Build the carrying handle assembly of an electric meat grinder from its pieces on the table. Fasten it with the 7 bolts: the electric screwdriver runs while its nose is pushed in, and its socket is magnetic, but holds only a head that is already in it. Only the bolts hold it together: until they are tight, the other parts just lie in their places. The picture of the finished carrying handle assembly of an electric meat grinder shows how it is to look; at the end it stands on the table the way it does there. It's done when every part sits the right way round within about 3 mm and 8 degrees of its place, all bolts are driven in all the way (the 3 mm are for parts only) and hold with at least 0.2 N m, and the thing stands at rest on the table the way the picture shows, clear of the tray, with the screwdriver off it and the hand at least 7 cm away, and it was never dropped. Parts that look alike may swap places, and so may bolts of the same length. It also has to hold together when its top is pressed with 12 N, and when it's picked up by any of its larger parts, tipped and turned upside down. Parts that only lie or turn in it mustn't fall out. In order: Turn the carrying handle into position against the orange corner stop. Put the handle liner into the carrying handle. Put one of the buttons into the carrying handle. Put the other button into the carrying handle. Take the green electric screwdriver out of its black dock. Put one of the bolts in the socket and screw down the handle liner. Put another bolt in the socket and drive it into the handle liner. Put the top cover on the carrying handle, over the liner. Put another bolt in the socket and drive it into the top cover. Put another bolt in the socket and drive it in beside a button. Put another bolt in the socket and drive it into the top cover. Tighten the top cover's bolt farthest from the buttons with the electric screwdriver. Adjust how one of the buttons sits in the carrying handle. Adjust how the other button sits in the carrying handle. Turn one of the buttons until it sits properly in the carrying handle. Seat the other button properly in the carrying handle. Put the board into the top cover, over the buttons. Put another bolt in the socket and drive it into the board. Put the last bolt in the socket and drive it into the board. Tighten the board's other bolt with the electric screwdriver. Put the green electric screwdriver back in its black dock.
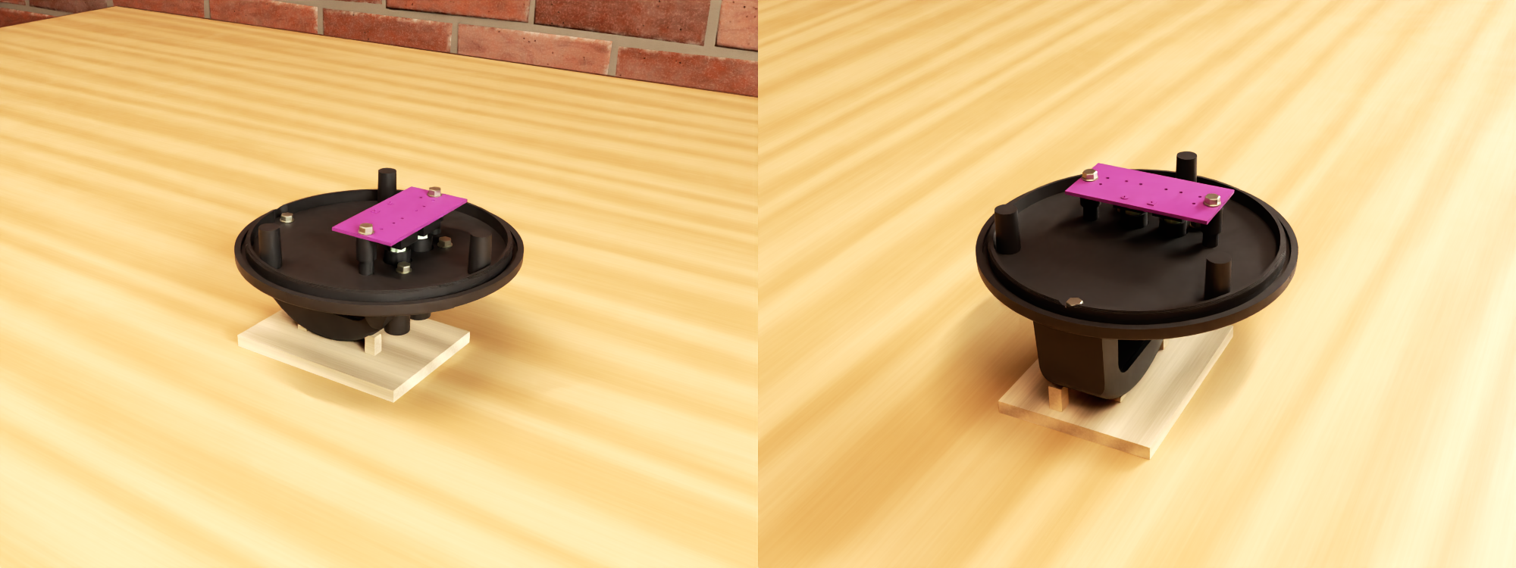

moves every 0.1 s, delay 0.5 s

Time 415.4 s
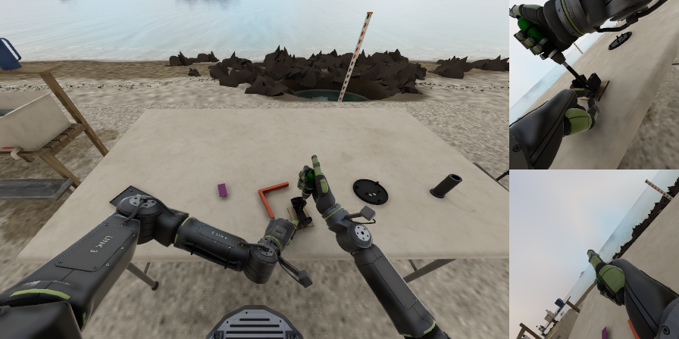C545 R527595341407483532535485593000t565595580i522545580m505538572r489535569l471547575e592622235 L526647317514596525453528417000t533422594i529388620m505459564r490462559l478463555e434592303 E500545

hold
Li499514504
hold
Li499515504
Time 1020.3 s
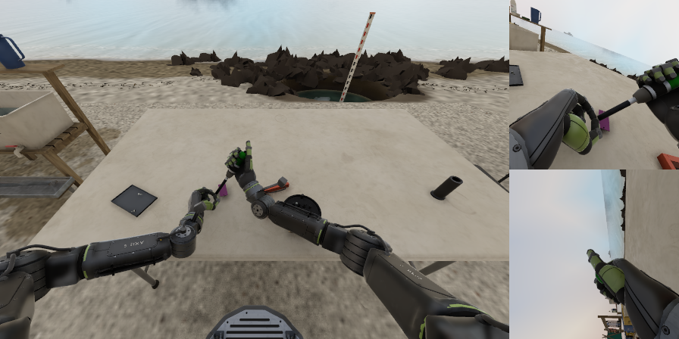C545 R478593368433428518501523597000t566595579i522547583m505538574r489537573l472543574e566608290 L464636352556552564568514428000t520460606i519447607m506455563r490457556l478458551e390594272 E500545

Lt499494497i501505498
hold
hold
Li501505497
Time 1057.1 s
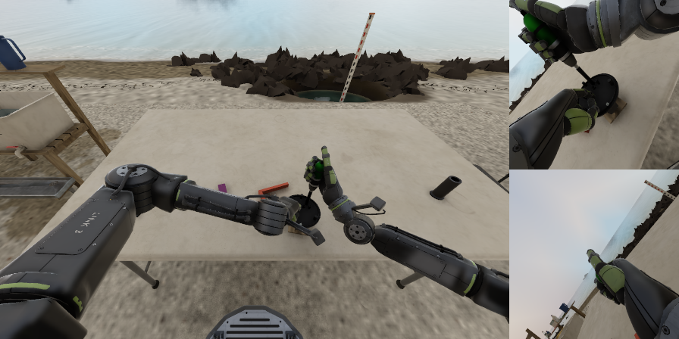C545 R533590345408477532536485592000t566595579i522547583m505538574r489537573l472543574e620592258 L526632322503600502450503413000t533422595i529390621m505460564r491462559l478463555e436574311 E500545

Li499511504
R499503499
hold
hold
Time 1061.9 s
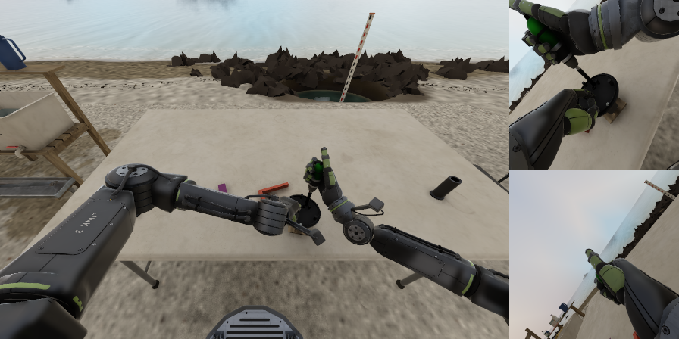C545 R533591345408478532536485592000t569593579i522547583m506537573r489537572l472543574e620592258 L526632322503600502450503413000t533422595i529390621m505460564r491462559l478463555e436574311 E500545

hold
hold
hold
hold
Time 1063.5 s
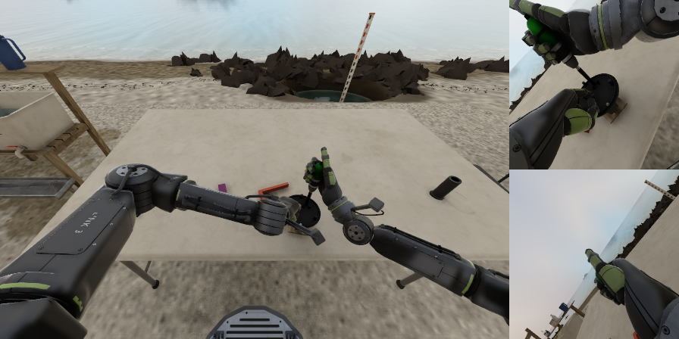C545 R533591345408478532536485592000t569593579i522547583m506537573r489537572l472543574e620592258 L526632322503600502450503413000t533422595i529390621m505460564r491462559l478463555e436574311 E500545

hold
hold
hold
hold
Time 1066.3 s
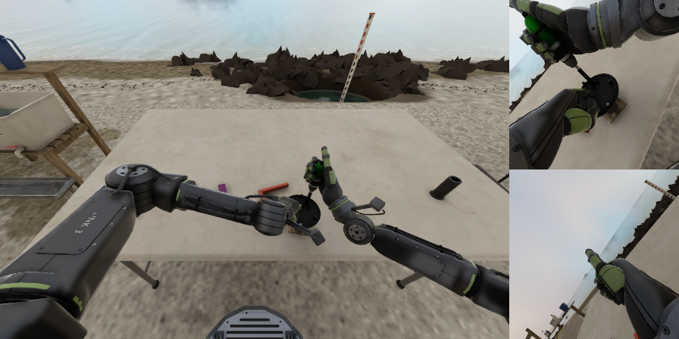C545 R533590345408477532536486592000t569594579i522547583m506537573r489537572l472543574e620592258 L526632322503600502450503413000t533422595i529390621m505460564r491462559l478463555e436574311 E500545

R499491499
Li499511504
Li499510503
hold
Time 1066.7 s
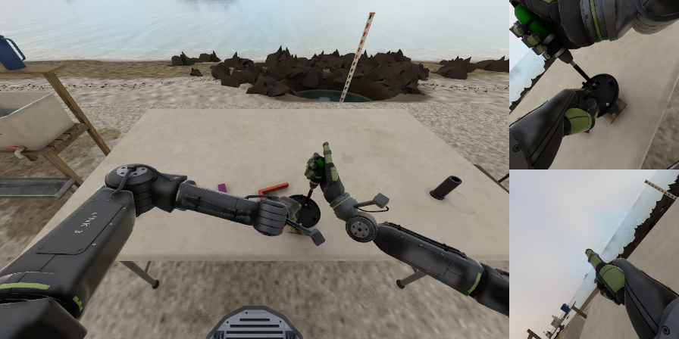C545 R533585345408477532536486592000t569594580i522547583m505537572r489536572l472543574e621590257 L526632322503600502450503413000t533422595i529391621m505460564r491462559l478463555e436574311 E500545

hold
Li500510503
hold
Li500509503
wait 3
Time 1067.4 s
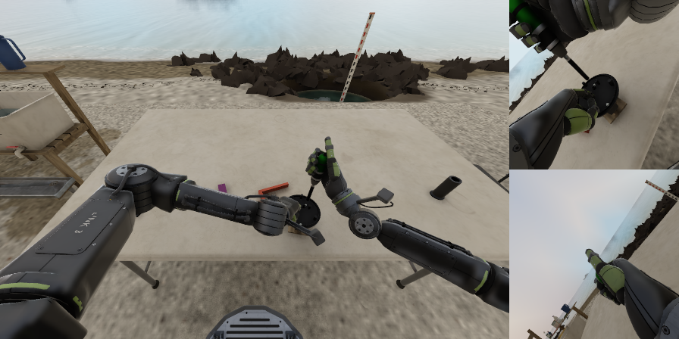C545 R533582345408477532536486592000t569594580i522547583m505537572r489536572l472543574e621589257 L525632322503600502450503413000t533422595i529390621m505460564r491462559l478463555e436574311 E500545

hold
Li499509502
hold
hold
R499498499
hold
Li499510503
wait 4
Li499510504
hold
hold
hold
Li499509503
hold
hold
Li499508502
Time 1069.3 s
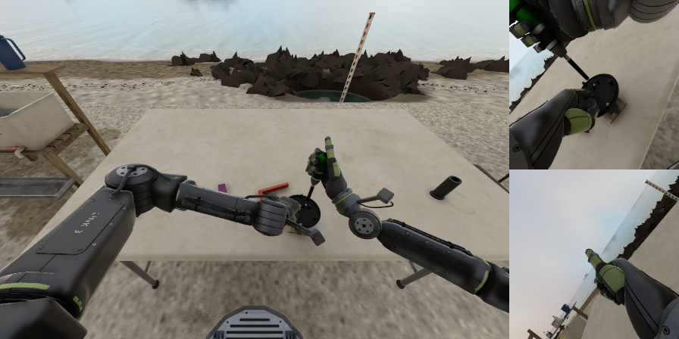C545 R533582345408477532536486592000t569594580i522547583m505537572r489536572l472543574e621589257 L526632322503600502450503413000t533422595i529390621m505460564r491462559l478463555e436574311 E500545

hold
Li500508502
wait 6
R498497497 L498504498
R497494494 L498501499
R493491486501500499500 L499492499
R488490477502500498500 L500482500i499508503
R483491468503500497500 L499475500501503500500i499503501e499482504
R482493463503500497500 L496475500504505498500i500495498
R484497467502500497500 L494487503508510495500i500493498
R486501475502500498500 L493502505512515491500i501493498
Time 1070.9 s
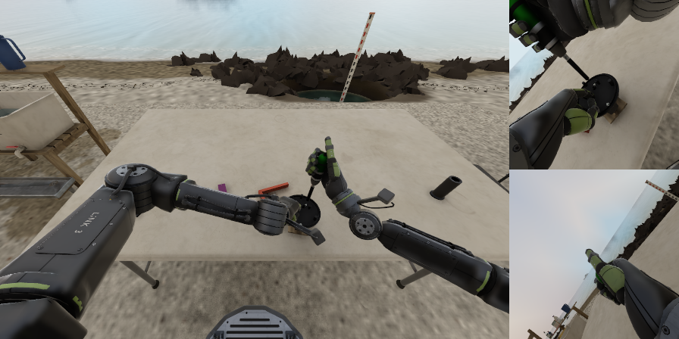C545 R533581343408477532536485592000t569594580i522547583m505537572r489536572l472543574e622589256 L525631322502600501450502413000t533422595i529392622m505460564r491462559l478463555e436573311 E500545

R490506485e499503499 L493514505512515491500
R495508493501499499500 L494517504509512492500
R499508498 L496514502505507495500
R500506499 L498510500
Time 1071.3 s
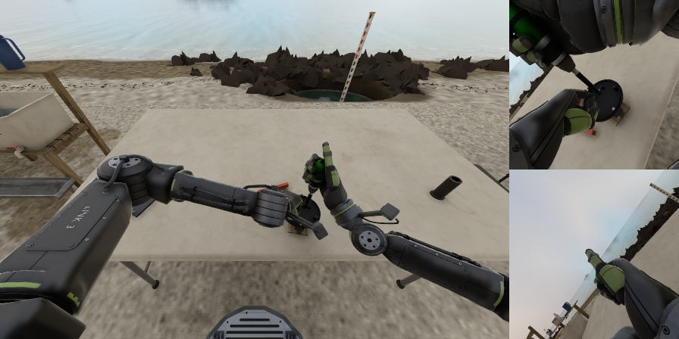C545 R526578329408479532536481591000t569594580i522547583m505537572r489536572l472543574e623589252 L525622322504600505446506416000t533422595i528395623m505460564r491462559l478463555e432568311 E500545

L500505498
hold
R499499499 L499499499
hold
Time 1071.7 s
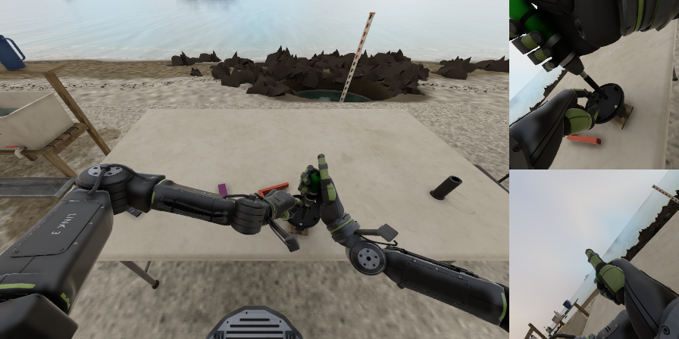C545 R523581325407480531535479591000t569594580i522547583m505537572r489536572l472543574e623590252 L523628325517597517432525431000t533422595i529390622m505460564r491462559l478463555e422574308 E500545

hold
hold
hold
hold
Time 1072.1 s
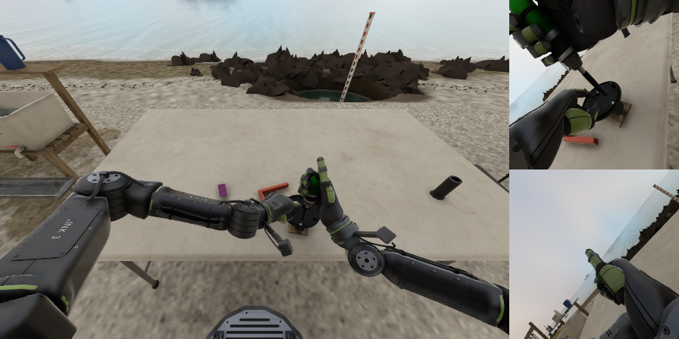C545 R523583324407480531535479591000t569594580i522547583m505537572r489536572l472543574e622590252 L523630325518597518432526431000t533422595i529390622m505460564r491462559l478463555e422575307 E500545

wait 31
R499499499 L499501499
R499501499 L499504500
R499504499 L499507500
R499506499 L499509499
R499507499 L499509498
R499506499 L498507498e500503499
R499504499 L498506498
R499502499 L498505498
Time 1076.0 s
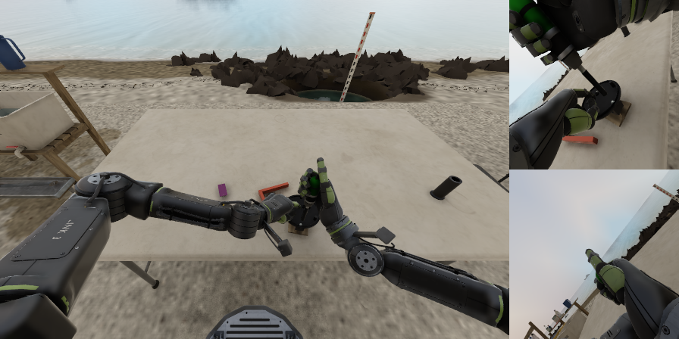C545 R523584324407480531535479591000t569594580i522547583m505537572r489536572l472543574e622590252 L523632326518597518432526431000t533422595i529390622m505460564r491462559l478463555e422577307 E500545

R499501499 L498505498
R499501499 L498505498
L498505499i499504501
hold
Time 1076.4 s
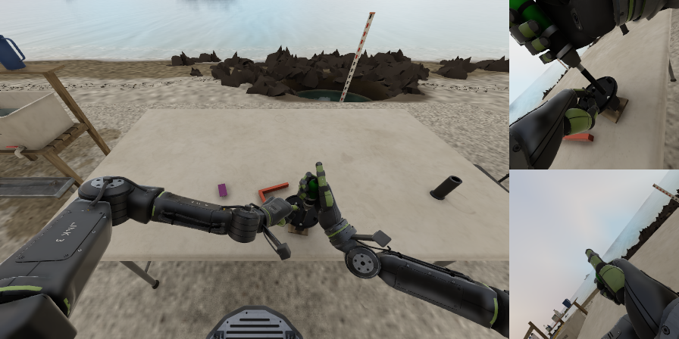C545 R524587324407480531535479591000t569594580i522547583m505537572r489536572l472543574e622592251 L523635325518597518432526431000t533422595i529389621m505460564r491462559l478463555e422579306 E500545

Li499506502
Li500505502
hold
Li500506502
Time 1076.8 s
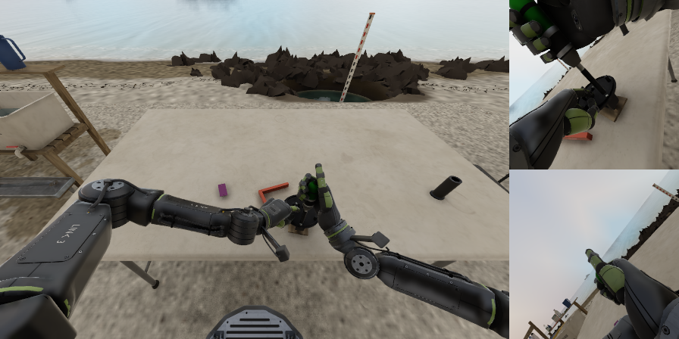C545 R524588325407480531535479591000t569594580i522547583m505537572r489536572l472543574e622592252 L523636325519596519432527432000t533422595i529386620m505460564r491462559l478463555e422580305 E500545

Li500506503
hold
Li500507503
Li499509504
R499500500 Li499510504
R499501500 Li499510504
R499501500
L498504499498500502500
Li499510503
hold
Li500510503
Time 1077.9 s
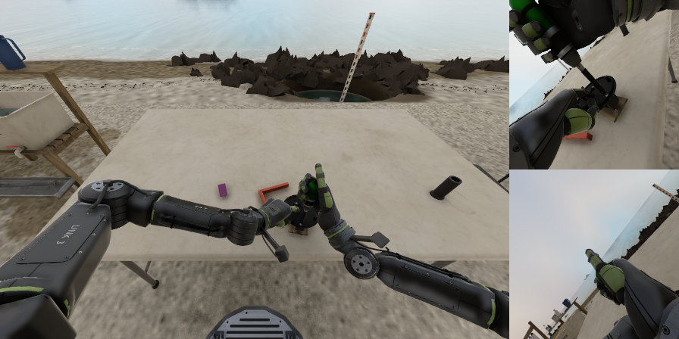C545 R524588325407480531535479591000t569594580i522547583m505537572r489536572l472543574e622592252 L523636325520596519432528432000t533422595i529387621m505460564r491462559l478463555e421580305 E500545

Li499511504
R499499499
R500500499 Li499512504
R500501500
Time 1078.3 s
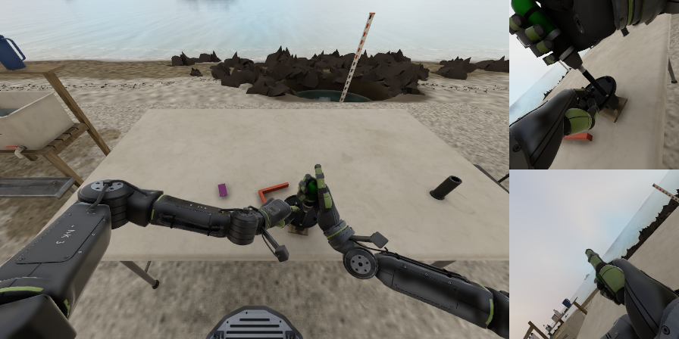C545 R523588325407480531535479591000t569594580i522547583m505537572r489536572l472543574e621592252 L523636325520596519432528432000t533422595i529388621m505460564r491462559l478463555e421580305 E500545

R499501500 L498505498
R499501500 Li499512503
R499502499
Li499512504
R499500500 Li499513504
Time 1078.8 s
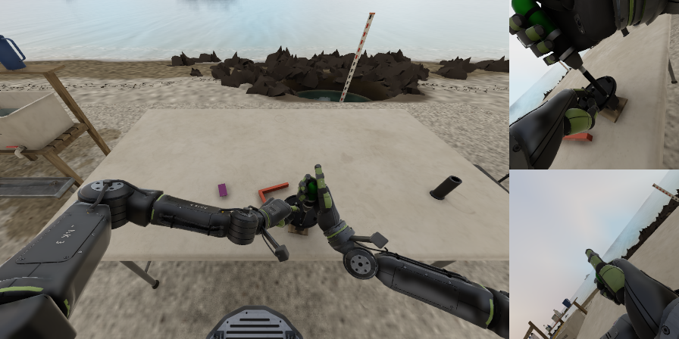C545 R524589325407480531535479591000t569594580i522547583m505537572r489536572l472543574e622592251 L523636325520596519432528432000t533422595i529389621m505460564r491462559l478463555e421580305 E500545

hold
hold
hold
hold
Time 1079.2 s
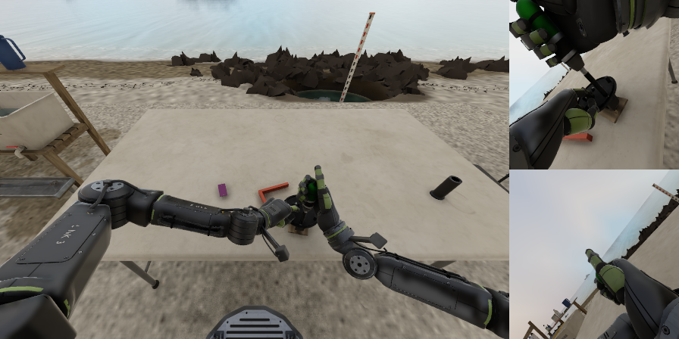C545 R524590325407479531535479591000t569594580i522547583m506537572r489536572l472543574e621593251 L523636325520596519432528432000t533422595i529389621m505460564r491462559l478463555e421580305 E500545

hold
R499501499 Li500514504
hold
R498502499
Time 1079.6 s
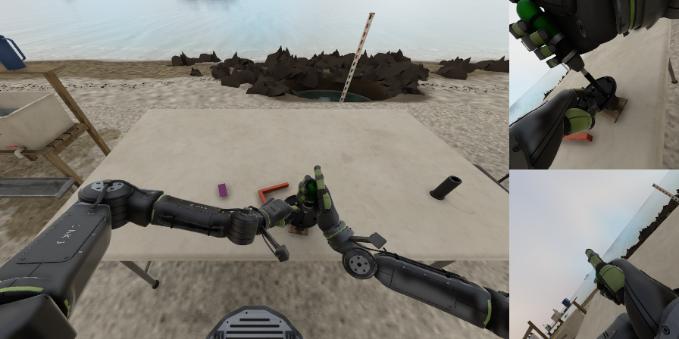C545 R524590325407480531535479591000t569594580i522547583m506537572r489536572l472543574e621593252 L523636325520596519432528432000t533422595i529389621m505460564r491462559l478463555e421580305 E500545

R498502499
R498503499
Li499514504
R499502500
hold
Li499515504
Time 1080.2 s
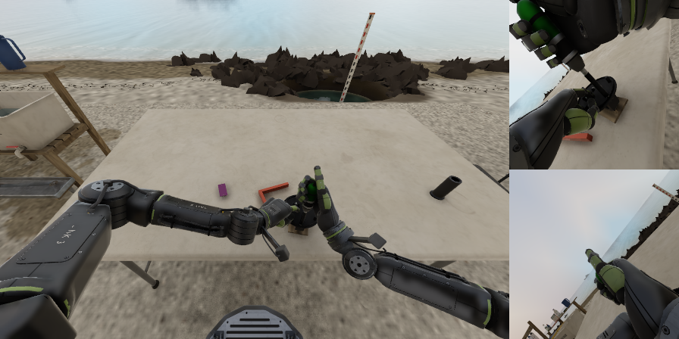C545 R523590325407480531535478591000t569594580i522547583m506537572r489536572l472543574e621593252 L523636325520596519432528432000t533422595i529389621m505460564r491462559l478463555e421580305 E500545

hold
Li499515505
hold
hold
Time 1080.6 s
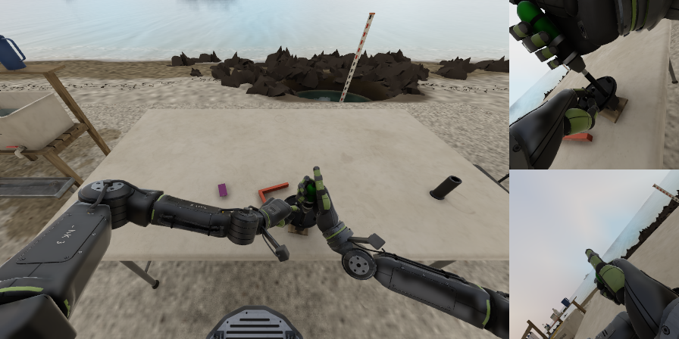C545 R523591325407481531535479591000t569594580i522547583m506537572r489536572l472543574e621593252 L523636325520596519433528432000t533422595i529389621m505460564r491462559l478463555e421580306 E500545

hold
Li499514504
R500501500 Li499513504
hold
R499502500
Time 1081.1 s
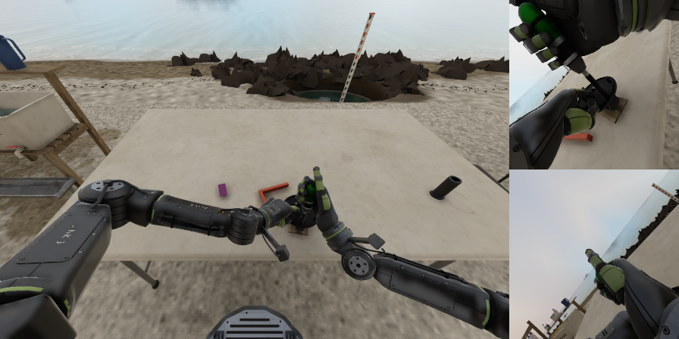C545 R523591325407480531535479591000t569594579i522547583m506537572r489536572l472543574e621593252 L523636325520596519433528432000t533422595i529390622m505460564r491462559l478463555e421580306 E500545

Li499514503
R499502500
R499503500 Li499513503
Li499514504
hold
R499502500
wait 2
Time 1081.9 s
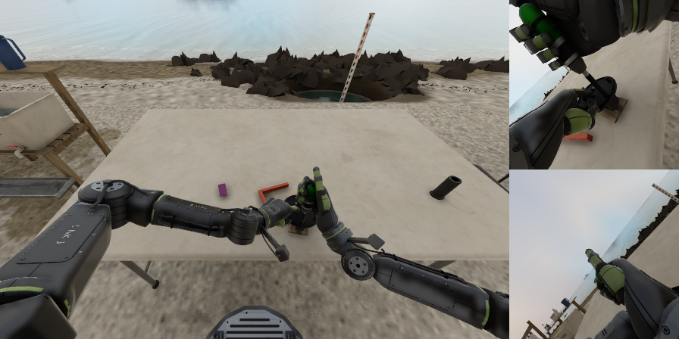C545 R523591325407480531535479591000t569594579i522547583m506537572r489536572l472543574e621593252 L523636325520596519432528432000t533422595i529390621m505460564r491462559l478463555e422580306 E500545

hold
hold
hold
hold
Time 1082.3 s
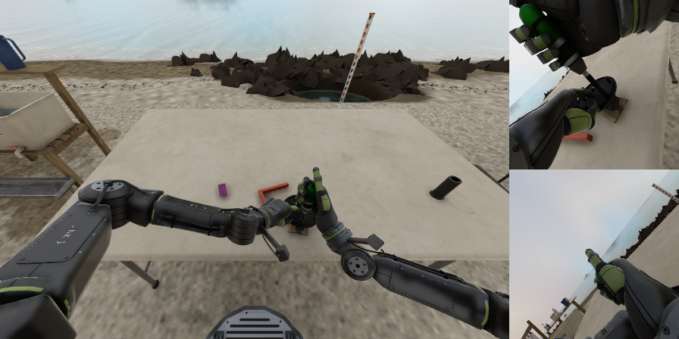C545 R523591325407481531535479591000t569594579i522547583m506537572r489536572l472543574e621593252 L523636325520596519432528432000t533422595i529390621m505460564r491462559l478463555e421580306 E500545

hold
R499502501501501500500r499501497
Li499515504
hold
